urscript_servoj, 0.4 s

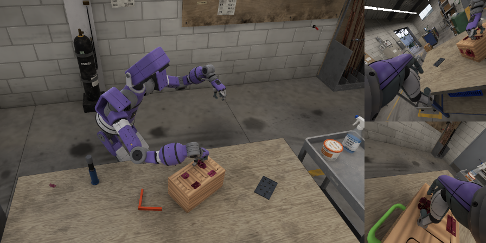R joints 86 25 -41 73 79 -86 -45, 579 -82 161, -4 1 -100, 19 98 0, 30, tips 16 16 107, 16 78 108, 6 43 74, -10 40 66. L joints 38 57 25 113 80 -77 -12, 490 370 296, 31 -14 -94, -85 40 -34, 30, tips 16 -16 107, 16 -78 108, 6 -44 74, -10 -40 66. Torso joints 409. Base. Camera 1013 -1095 1386, -37 67 -64, 86 51 3
servoj([1.5024, 0.4280, -0.7206, 1.2817, 1.3856, -1.5020, -0.7834]) # right
rq_move(176) # right
set_thumb([0.016, 0.016, 0.107]) # right
set_index([0.016, 0.078, 0.108]) # right
set_middle([0.006, 0.043, 0.074]) # right
set_ring([-0.010, 0.040, 0.066]) # right
servoj([0.6678, 0.9950, 0.4313, 1.9689, 1.3914, -1.3421, -0.2107]) # left
rq_move(176) # left
set_thumb([0.016, -0.016, 0.107]) # left
set_index([0.016, -0.078, 0.108]) # left
set_middle([0.006, -0.044, 0.074]) # left
set_ring([-0.010, -0.040, 0.066]) # left
set_torso([0.409])
set_base([0.000, 0.000, 0.0000])

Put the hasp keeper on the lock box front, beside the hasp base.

servoj([1.5818, 0.4045, -0.7102, 1.1645, 1.4021, -1.5430, -0.8384]) # right
set_thumb([0.016, 0.015, 0.107]) # right
set_thumb([0.015, -0.015, 0.107]) # left
set_index([0.016, -0.078, 0.107]) # left
set_middle([0.006, -0.044, 0.073]) # left
